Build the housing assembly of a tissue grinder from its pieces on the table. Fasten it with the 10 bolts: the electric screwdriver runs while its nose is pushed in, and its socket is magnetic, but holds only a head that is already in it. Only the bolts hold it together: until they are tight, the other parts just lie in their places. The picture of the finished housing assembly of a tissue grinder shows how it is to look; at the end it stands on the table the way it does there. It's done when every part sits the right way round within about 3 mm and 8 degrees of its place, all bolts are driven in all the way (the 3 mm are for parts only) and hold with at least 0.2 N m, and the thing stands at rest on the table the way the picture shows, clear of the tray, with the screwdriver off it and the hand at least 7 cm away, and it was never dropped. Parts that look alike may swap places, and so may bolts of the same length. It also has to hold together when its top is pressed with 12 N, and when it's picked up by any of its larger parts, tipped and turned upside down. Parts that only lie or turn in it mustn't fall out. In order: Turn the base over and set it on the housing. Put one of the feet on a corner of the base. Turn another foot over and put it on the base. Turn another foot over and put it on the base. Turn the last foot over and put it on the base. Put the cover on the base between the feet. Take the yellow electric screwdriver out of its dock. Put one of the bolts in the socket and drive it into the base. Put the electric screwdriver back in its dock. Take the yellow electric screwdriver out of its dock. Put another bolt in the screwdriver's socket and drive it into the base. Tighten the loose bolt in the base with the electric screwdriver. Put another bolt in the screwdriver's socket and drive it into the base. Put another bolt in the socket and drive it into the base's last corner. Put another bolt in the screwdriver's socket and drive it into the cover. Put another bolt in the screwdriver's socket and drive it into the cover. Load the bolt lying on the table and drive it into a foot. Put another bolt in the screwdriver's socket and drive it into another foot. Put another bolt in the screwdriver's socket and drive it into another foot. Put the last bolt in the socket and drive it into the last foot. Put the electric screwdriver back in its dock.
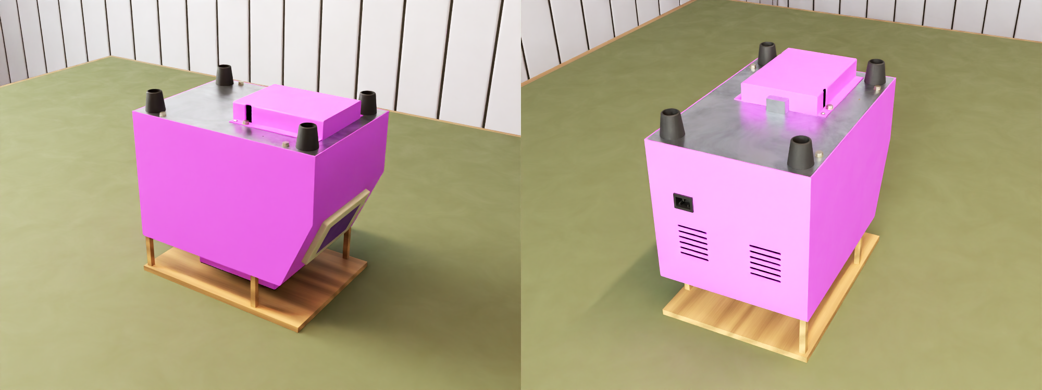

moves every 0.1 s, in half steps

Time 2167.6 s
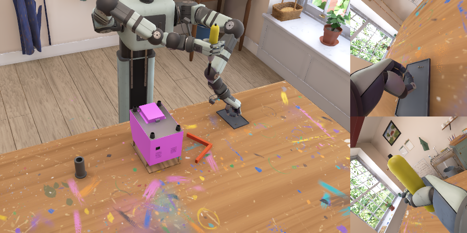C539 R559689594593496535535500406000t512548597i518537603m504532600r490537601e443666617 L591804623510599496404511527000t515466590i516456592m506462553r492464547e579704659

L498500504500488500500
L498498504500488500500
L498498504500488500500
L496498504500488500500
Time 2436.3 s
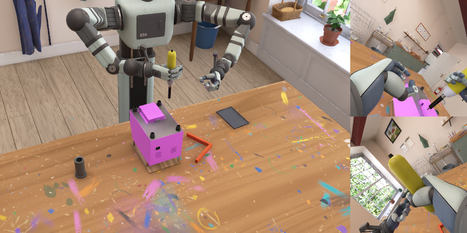C539 R517714584590496544544499410000t511548596i517537602m504532600r490537601e415680607 L541733587413499450450500587006t515474590i515447591m505463562r492466555e598707688

R412502485498504502500 L425444492510508483500
R412500487498506500500 L427440492508508483500
R410500488498506500500 L425438492508508485500
R410498488498504500500 L424440490508508485500
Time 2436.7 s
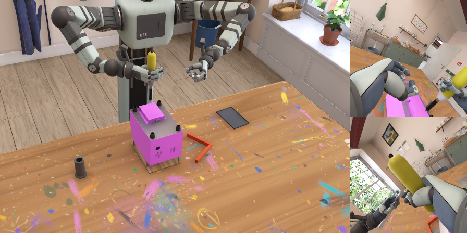C539 R498714580592496539539498408000t511548596i517537602m504532600r490537601e400680612 L524721585411513456455500589006t515474590i515447591m505463562r492466555e594694683

R412498487500504500500 L427442492506510483500
R416502489500506502500 L429444494506508483500
R424504490 L429442494508508485500
R441506492498502500500 L431446495506508485500
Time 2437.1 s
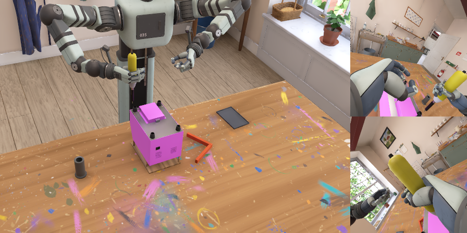C539 R480715577593496536536498407000t511548596i517537602m504532600r490537601e386682620 L508709583411526463461500592006t515474590i515447591m505463562r492466555e585679677

R459512494498502500500 L439452496504508485500
R478512498 L453462497505504489500
R494508501 L470474499503502494500
R502504504500500502500 L484484502502502496500
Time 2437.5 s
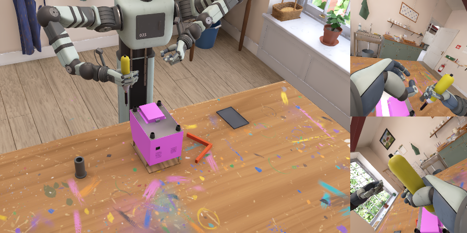C539 R476718576593496536535498407000t511548596i517537602m504532600r490537601e383685621 L499703582412533466464500593006t515474590i515447591m505463562r492466555e577669674

L494492503
R502498504
L500498504
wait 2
L502498504
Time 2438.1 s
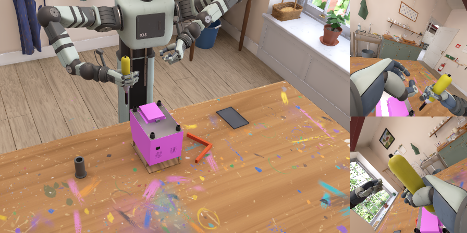C539 R476719576593496535535498407000t511548596i517537602m504532600r490537601e383685621 L498702582412534467465500594006t515474590i515447591m505463562r492466555e576668673

hold
Lt500501501i500499501
Lt500505506i498494507
Lt500517513i498481513
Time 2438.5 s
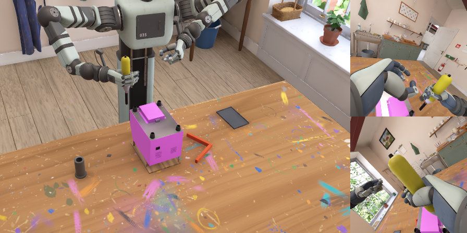C539 R476719576593496535535498406000t511548596i517537602m504532600r490537601e383685621 L499702582412534467465500594009t515475592i514445594m505463562r492466555e576668674

Lt500526513i498474512
Lt500529506i500473504
Lt498520500i500485499
Li500492498
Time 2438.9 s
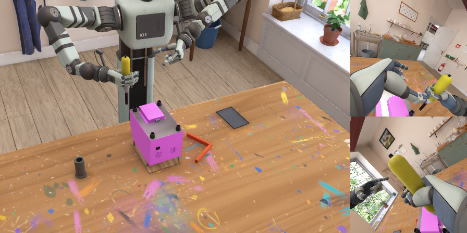C539 R476719576593496535535498406000t511548596i517537602m504532600r490537601e383685621 L499702582412534467465500594057t514507604i512413604m505463562r492466555e576668674

Lt498505499i500497499
hold
Lt500501500
hold
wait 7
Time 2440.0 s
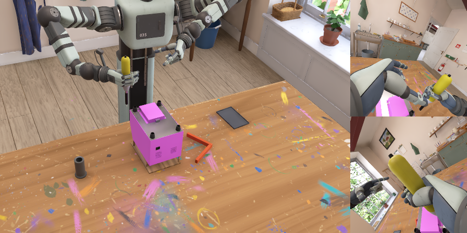C539 R476719576593496535535498406000t511548596i517537602m504532600r490537601e383685621 L499702582412534467465500594061t513511603i512411604m505463562r492466555e576668674

hold
hold
hold
hold
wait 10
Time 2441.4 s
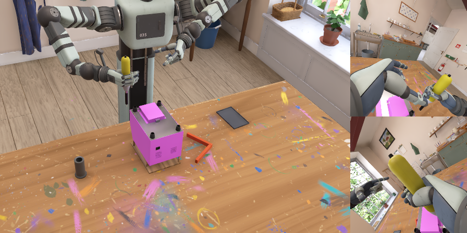C539 R476719576593496535535498406000t511548596i517537602m504532600r490537601e383685621 L499702582412534467465500594061t513511603i512411604m505463562r492466555e576668674

hold
hold
hold
hold
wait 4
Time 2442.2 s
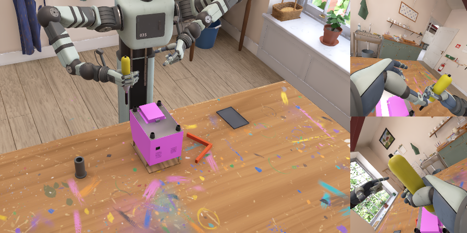C539 R476719576593496535535498406000t511548596i517537602m504532600r490537601e383685621 L499702582412534467465500594061t513511603i512411604m505463562r492466555e576668674

hold
hold
hold
hold
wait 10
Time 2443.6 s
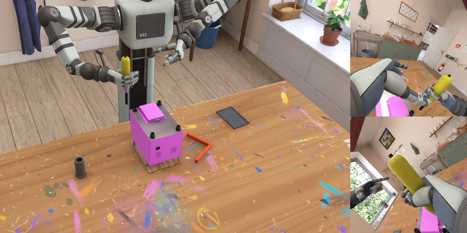C539 R476719576593496535535498406000t511548596i517537602m504532600r490537601e383685621 L499702582412534467465500594061t513511603i512411604m505463562r492466555e576668674

hold
hold
hold
hold
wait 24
